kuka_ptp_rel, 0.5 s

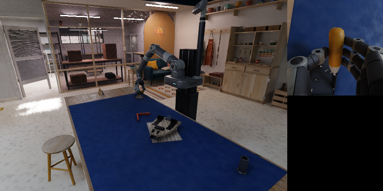R joints 87 61 10 86 -9 81 -116, 243 -437 87, 27 58 -77, 95 -2 32, 28, tips 0 -26 175, 30 26 178, 0 26 178, -30 25 178. Torso joints 819. Base. Camera 1134 1188 690, -47 -82 -33, -86 50 -2

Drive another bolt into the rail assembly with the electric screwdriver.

PTP_REL {A1 0.01, A2 1.40, A3 -0.27, A4 -3.34, A5 -1.41, A6 2.59, A7 -0.91}
GRIP(13.0)
